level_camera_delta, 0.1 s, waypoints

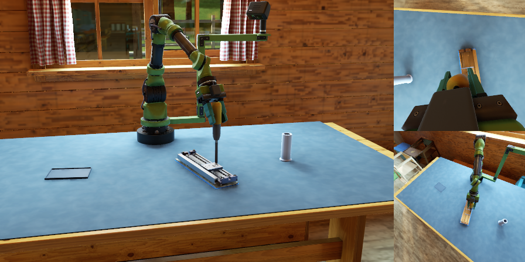R 74 372 1438, 27 86 -44, -86 1 -50, 39. Camera 570, 0 28 96, 100 0 0

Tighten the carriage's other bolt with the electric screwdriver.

R498506500499500500490
